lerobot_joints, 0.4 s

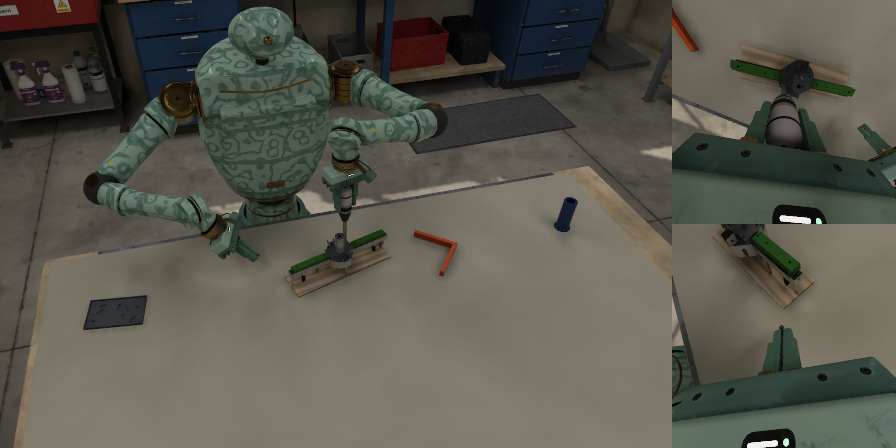R joints 54 54 -58 120 -121 65 -38, 456 -121 83, 18 64 -75, 96 -28 -1, 2. L joints 99 36 -77 112 137 -127 -44, 458 137 214, 1 0 -100, 26 -97 0, 36. Torso joints 250. Base. Camera 1556 -194 1159, -72 20 -66, 27 96 0
{"right_j1.pos": 53.6, "right_j2.pos": 54.1, "right_j3.pos": -57.5, "right_j4.pos": 120.0, "right_j5.pos": -120.7, "right_j6.pos": 65.4, "right_j7.pos": -38.2, "right_grip.pos": 1, "left_j1.pos": 99.2, "left_j2.pos": 36.3, "left_j3.pos": -76.9, "left_j4.pos": 112.4, "left_j5.pos": 137.2, "left_j6.pos": -126.7, "left_j7.pos": -44.2, "left_grip.pos": 33, "t1.pos": 249.6, "forward.pos": 0.0, "left.pos": 0.0, "turn_left.pos": 0.0}

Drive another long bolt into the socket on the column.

{"right_j1.pos": 49.3, "right_j2.pos": 40.2, "right_j3.pos": -58.8, "right_j4.pos": 121.0, "right_j5.pos": -132.8, "right_j6.pos": 58.3, "right_j7.pos": -26.3, "right_grip.pos": 0, "left_j1.pos": 98.8, "left_j2.pos": 36.3, "left_j3.pos": -76.9, "left_j4.pos": 112.4, "left_j5.pos": 136.8, "left_j6.pos": -126.6, "left_j7.pos": -44.4, "left_grip.pos": 24, "t1.pos": 249.3, "forward.pos": 0.0, "left.pos": 0.0, "turn_left.pos": 0.0}
